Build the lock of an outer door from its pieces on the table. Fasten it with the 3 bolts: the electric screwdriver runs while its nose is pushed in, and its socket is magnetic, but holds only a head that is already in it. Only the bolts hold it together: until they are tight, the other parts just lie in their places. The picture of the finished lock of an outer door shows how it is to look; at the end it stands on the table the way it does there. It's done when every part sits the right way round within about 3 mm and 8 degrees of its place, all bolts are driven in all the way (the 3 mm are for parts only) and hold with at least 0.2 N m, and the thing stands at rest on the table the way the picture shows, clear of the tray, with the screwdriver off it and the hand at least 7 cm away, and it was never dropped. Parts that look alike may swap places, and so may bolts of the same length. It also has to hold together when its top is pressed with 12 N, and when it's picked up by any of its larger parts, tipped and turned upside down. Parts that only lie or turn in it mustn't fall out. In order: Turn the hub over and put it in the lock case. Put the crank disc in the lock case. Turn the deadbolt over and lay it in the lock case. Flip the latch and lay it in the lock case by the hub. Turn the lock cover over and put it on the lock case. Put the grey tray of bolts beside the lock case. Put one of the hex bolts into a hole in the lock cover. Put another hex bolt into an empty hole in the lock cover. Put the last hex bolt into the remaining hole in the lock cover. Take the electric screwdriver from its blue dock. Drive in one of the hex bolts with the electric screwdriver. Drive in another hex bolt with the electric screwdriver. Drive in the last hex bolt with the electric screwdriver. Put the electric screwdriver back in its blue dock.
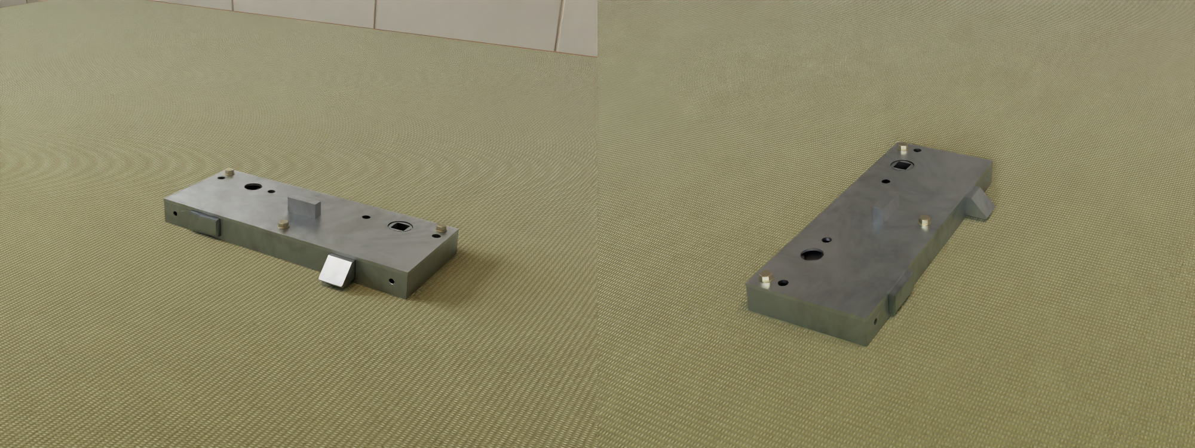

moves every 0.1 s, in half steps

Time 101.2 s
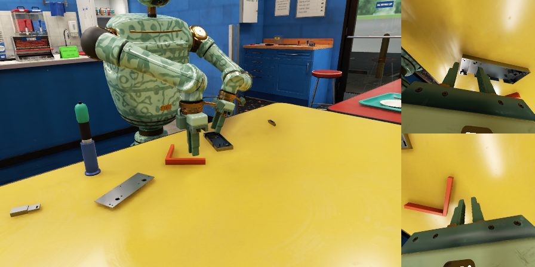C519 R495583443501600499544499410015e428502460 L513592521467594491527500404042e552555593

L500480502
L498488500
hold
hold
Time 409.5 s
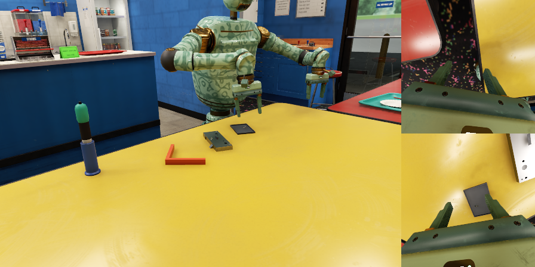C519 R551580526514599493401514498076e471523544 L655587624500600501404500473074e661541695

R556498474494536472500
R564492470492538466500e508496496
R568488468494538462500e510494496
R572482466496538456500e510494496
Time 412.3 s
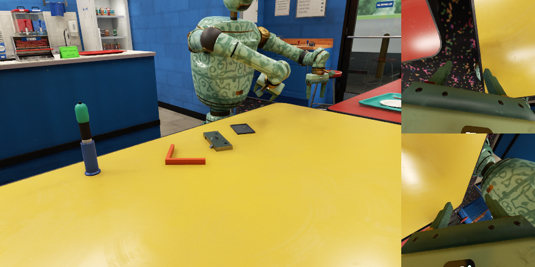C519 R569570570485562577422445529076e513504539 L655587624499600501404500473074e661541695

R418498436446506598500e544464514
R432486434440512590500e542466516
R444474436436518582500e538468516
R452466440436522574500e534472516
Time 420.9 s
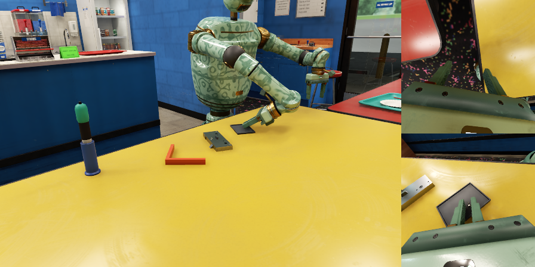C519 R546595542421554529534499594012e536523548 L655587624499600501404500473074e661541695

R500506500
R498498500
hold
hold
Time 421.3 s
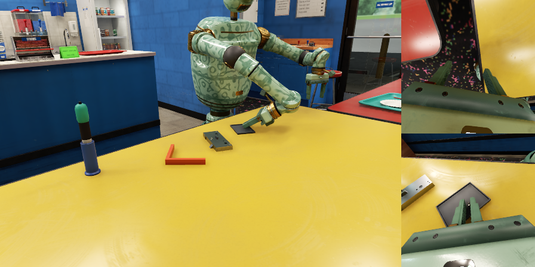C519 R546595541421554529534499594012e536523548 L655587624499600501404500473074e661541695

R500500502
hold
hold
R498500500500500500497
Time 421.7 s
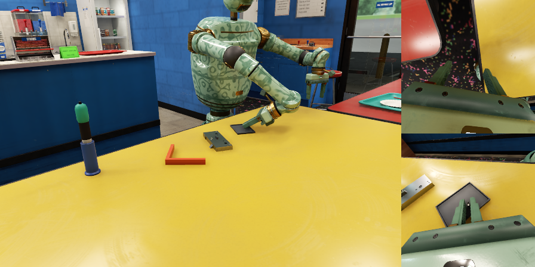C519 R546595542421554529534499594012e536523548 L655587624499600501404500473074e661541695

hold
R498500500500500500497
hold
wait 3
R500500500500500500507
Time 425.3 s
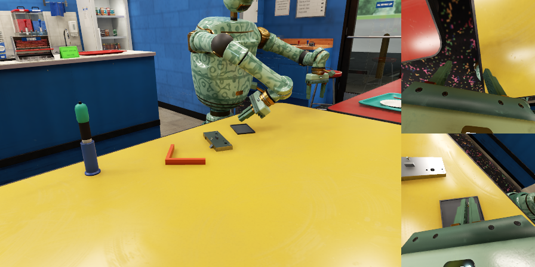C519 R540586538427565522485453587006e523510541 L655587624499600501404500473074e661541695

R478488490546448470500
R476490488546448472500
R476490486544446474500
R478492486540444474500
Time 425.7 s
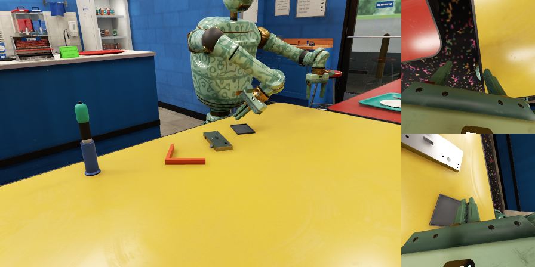C519 R535585535434573518444436553006e513505539 L655587624499600501404500473074e661541695

R480492488540442474500e448490492
R478494488538440476500
R478496488538440476500
R478498490536438478500
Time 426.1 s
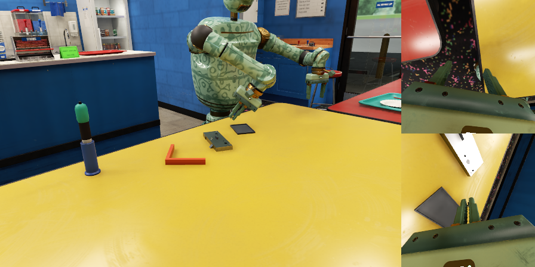C519 R531584532442580512420441504006e503502537 L655587624499600501404500473074e662542695

R478498490534436478500e446500500
R478500488534436480500
R478500488532436480500
R478502488530434482500e448502504
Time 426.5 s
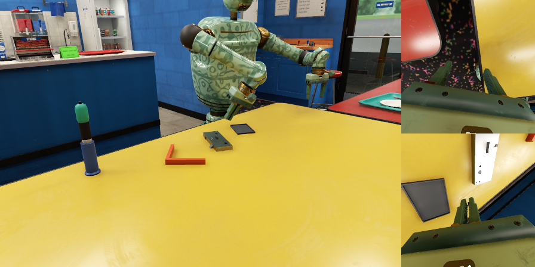C519 R527585530450586506422458452006e493501538 L655587624499600501404500473074e661541695

R480502488528432482500
R480504488526432484500
R480506486524430484500e450510508
R478508488524430486500
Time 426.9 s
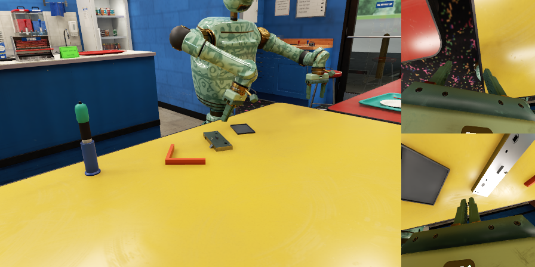C519 R524586527458591500449477417006e482503539 L655587624499600501404500473074e661541695

R478508488522430486500
R480508488520428486500e450512514
R480512490518430488500
R482514490514434492500
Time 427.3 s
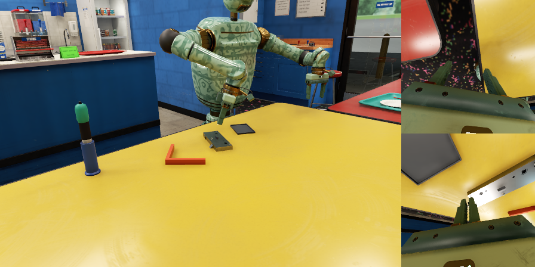C519 R519588525469595495503495400006e472505542 L655587624499600501404500473074e662542695

R486512490510446492500
R490508494508462494500
R494504498504478498500
R498502500
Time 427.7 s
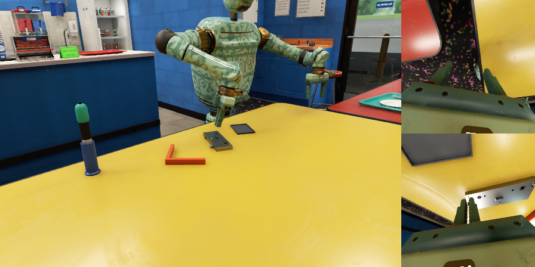C519 R517590524474596492527499404006e467506544 L655587624499600501404500473074e662542695

R500500500500498500500
hold
hold
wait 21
R500502500
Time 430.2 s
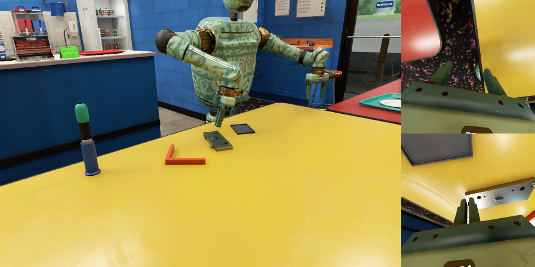C519 R517590524474596492527500404006e467506544 L655587624499600501404500473074e662542695

R500504500500500498500
R500508500
R500510500500500496500
R500510500
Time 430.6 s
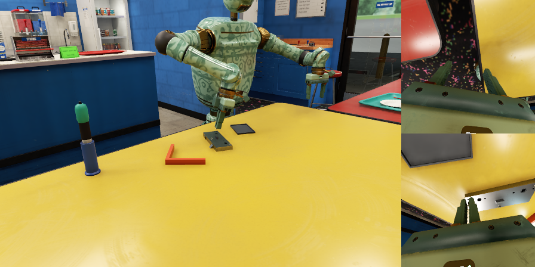C519 R517592524476597492527499404006e467506544 L655587624499600501404500473074e662542695

R500510502498500498500
R500510500
R500510500
R498510500
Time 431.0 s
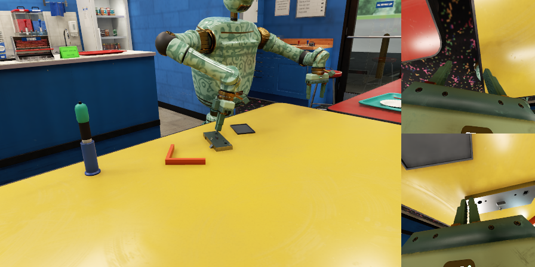C519 R517594524476597491528498404006e467507543 L655587624499600501404500473074e662542695

R498508502
R500508502
R500506500
R500498500
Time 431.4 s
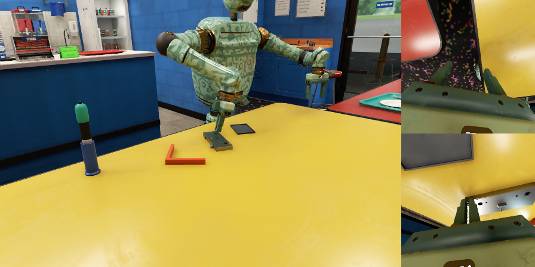C519 R517595524476597491527498404006e468508543 L655587624499600501404500473074e662542695

hold
hold
hold
hold
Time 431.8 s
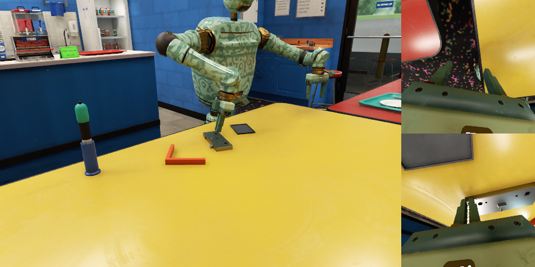C519 R517595524476597491527498404006e467508543 L655587624499600501404500473074e662542695

hold
hold
hold
hold
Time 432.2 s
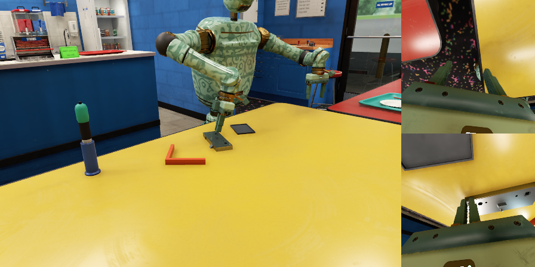C519 R517595524476597491527498404006e467508543 L655587624499600501404500473074e662542695

hold
hold
hold
hold
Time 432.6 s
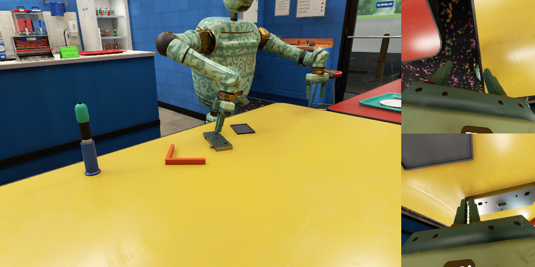C519 R517595524476597491527498404006e467508543 L655587624499600501404500473074e662542695

hold
hold
hold
hold
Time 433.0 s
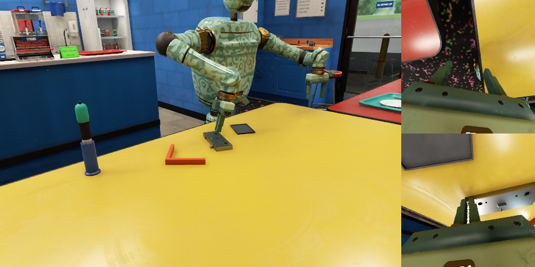C519 R517595524476597491527498404006e467508543 L655587624499600501404500473074e662542695

hold
hold
hold
hold
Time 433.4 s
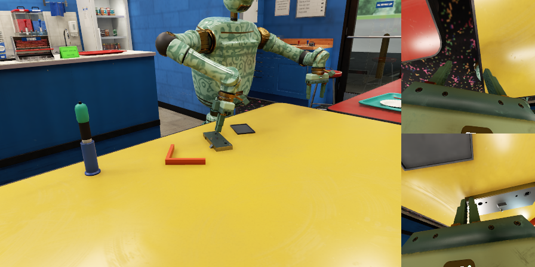C519 R517595524476597491527498404006e467508543 L655587624499600501404500473074e662542695

hold
hold
hold
hold
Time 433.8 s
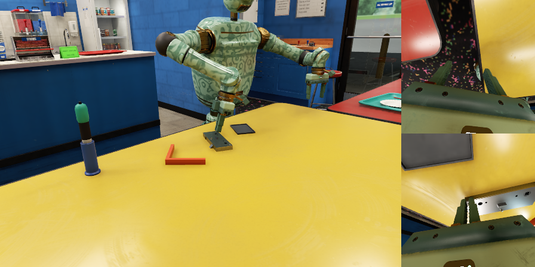C519 R517595524476597491527498404006e467508543 L655587624499600501404500473074e662542695

R500500502500500500514
R500500500500500500505
hold
hold
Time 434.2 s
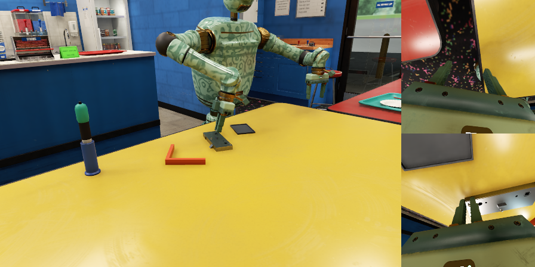C519 R517595524476597491527498404011e468508543 L655587624499600501404500473074e662542695

R498498502
R498494502
R500488502
R500480502e488504504
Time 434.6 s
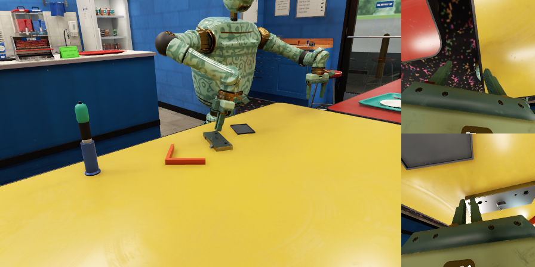C519 R517594524476597491528498404011e467507544 L655587624499600501404500473074e662542695

R498476500
R498476500
R500476500
R498482502
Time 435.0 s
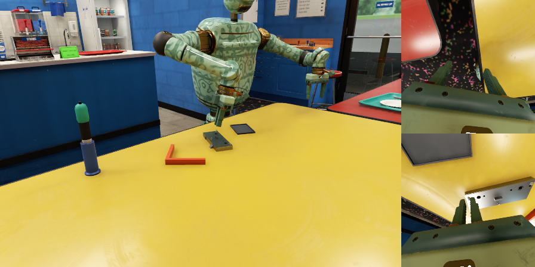C519 R517589524476597491528498404011e465507544 L655587624499600501404500473074e662542695

R498490500
hold
R500498500
hold
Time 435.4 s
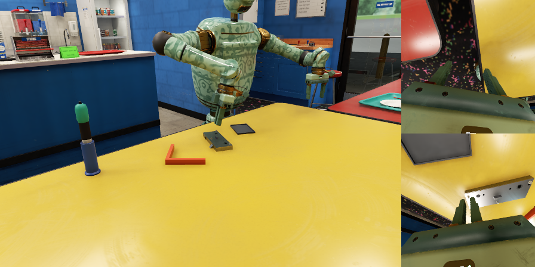C519 R517588524476597491527498404011e464507545 L655587624499600501404500473074e662542695

hold
hold
hold
hold
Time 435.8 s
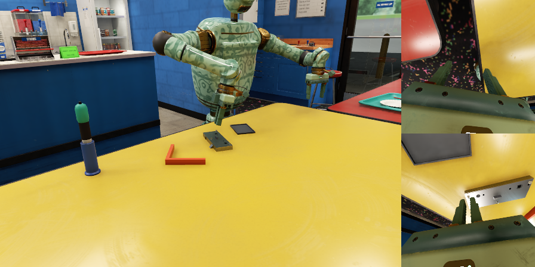C519 R517588524476597491527498404011e465507545 L655587624499600501404500473074e662542695

hold
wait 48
R500494500
R502486498
R508472494
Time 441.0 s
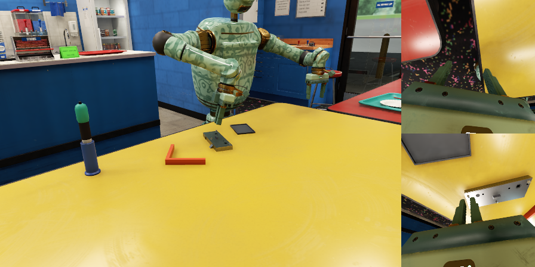C519 R517587524476597491528498404011e464507545 L655587624499600501404500473074e662542695

R512456486
R516440482
R518428480
R522422478
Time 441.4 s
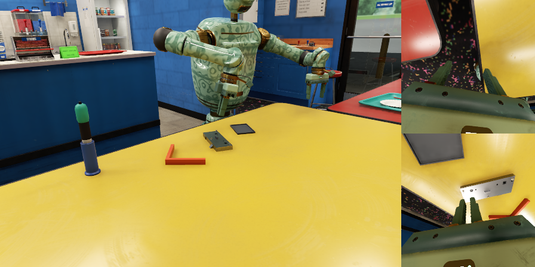C519 R520575520477597491528498404011e466503544 L655587624499600501404500473074e662542695

R524422476
R522430476
R520438476
R516452480
